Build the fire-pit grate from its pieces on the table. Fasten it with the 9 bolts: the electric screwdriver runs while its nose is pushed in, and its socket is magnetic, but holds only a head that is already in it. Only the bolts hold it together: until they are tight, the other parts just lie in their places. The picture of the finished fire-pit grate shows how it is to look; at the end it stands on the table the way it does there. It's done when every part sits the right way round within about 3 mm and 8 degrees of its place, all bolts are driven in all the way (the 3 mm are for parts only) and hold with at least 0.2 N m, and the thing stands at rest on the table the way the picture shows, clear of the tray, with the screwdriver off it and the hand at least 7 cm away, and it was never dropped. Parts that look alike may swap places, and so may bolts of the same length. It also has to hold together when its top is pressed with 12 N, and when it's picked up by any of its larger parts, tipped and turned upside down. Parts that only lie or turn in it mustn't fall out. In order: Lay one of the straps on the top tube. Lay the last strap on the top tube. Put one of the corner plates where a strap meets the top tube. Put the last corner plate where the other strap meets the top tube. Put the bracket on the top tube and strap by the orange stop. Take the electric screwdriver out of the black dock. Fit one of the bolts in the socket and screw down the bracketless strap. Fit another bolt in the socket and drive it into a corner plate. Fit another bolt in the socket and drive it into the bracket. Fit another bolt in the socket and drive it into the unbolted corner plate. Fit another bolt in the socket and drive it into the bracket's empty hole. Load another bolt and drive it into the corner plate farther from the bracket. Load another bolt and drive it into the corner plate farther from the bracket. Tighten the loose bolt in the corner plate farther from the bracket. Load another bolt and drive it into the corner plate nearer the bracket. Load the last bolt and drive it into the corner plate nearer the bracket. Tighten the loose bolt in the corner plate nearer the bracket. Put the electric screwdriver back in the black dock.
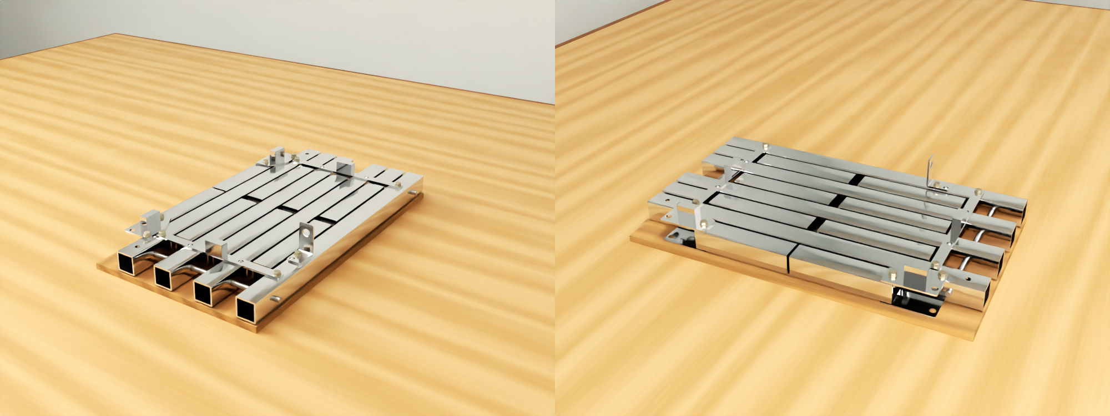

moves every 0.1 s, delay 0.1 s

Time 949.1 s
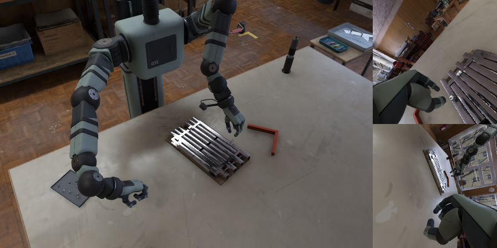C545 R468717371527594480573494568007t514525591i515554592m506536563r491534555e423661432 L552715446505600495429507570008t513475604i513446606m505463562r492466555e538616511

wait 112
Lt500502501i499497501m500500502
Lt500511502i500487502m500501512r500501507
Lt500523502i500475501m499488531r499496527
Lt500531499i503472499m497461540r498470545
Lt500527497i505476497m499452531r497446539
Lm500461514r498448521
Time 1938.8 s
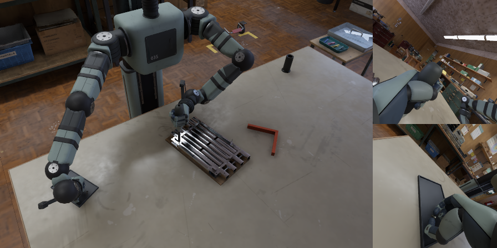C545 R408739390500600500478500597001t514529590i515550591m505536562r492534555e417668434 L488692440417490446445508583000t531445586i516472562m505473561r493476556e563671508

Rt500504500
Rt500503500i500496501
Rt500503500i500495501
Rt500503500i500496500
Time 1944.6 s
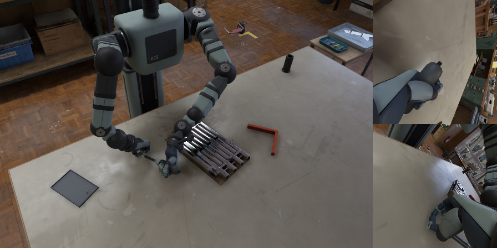C545 R461739438504600496568500574000t515534590i516544591m505537553r492536547e446630441 L481721402437480425480411540000t531445586i516472562m505473561r492476556e545682500

Rt500503499
Lr499488489
hold
hold
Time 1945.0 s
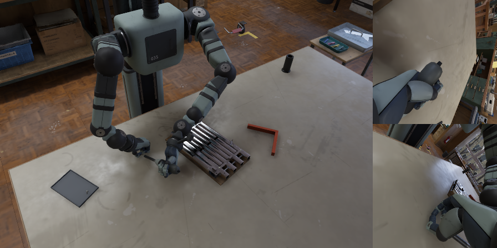C545 R461739438504600496568500574000t515534590i516544591m505537553r492536547e446630441 L481721402437480425480411540000t531445586i516472562m505473561r493476556e545682500

hold
hold
Lt497493496
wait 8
Lm501490486
hold
Lt498494495
hold
hold
Lm500490486
hold
Lt498495497
Rt499503499
Lt498495498
hold
hold
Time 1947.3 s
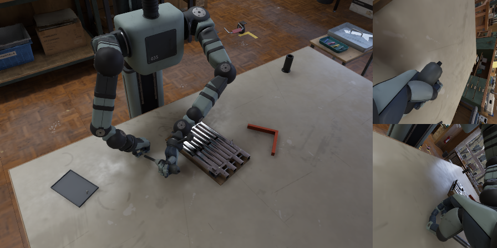C545 R461739438504600496568500574000t515534590i516544591m505537553r492536547e446630441 L481721402437480425480411540000t531445586i516472562m505473561r493476556e545682500

Lm500490486
Rt500503499
hold
hold
hold
hold
hold
hold
hold
hold
Lt497495497
hold
hold
Lm499490486
Ri501495497 Lr499489488
hold
Lm500490486
hold
hold
hold
hold
hold
hold
Lm501490486r499488489
hold
hold
hold
hold
hold
Lm500490486
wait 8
Lt498494497
hold
hold
hold
hold
hold
Lt498494496
hold
Li502492482
hold
Lr499488490
Lm499490486
hold
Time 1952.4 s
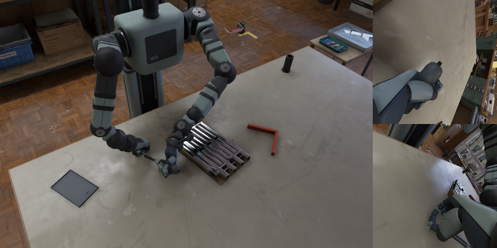C545 R461739438504600496568500574000t515534590i516544591m505537553r492536547e446630441 L481721402437480425480411540000t531445586i516472562m505473561r493476556e545682500

hold
Lm500490486
hold
hold
Lr499488489
hold
Lt497494496
hold
hold
Lm501490486
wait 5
L500499502m500490486
L498501505
L496502508
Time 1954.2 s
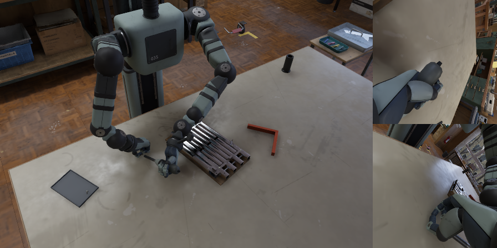C545 R461739438504600496568500574000t515534590i516544591m505537553r492536547e446630441 L481722403437480425480411540000t531445585i516472562m505473561r493476557e546682500

L495502509
R499499501 L495502507
L495502506t498495497r498489488
L495501505
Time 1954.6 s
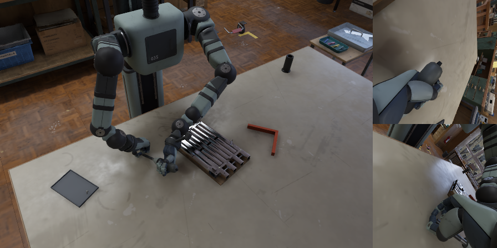C545 R461739437504600495568500574000t515534590i516544591m505537553r492536547e446630441 L479723405437480425480411540000t531445585i516472562m505473561r493476556e546683501

L496501505
L495501506
L494500507r499488489
L493500508
